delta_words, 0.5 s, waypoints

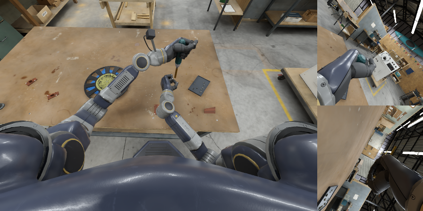R 98 491 410, 72 21 66, -68 0 73, 0, tips 18 41 105, 19 53 107, 7 45 63, -10 43 56, -22 42 51. L 159 287 392, 96 2 -28, -28 5 -96, 0, tips 35 -66 102, 20 -41 66, 5 -39 66, -9 -33 62, -22 -32 59. Base. Head 0 64. Camera 1352, 0 90 44, 100 0 0

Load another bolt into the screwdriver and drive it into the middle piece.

R right 0t501513492i503487492m500500500r500500500l501499500 L left 3 near 5 cw 4 tipleft 1t499498499i501494490m500495489r499491494l499490491 B500500500 E499500
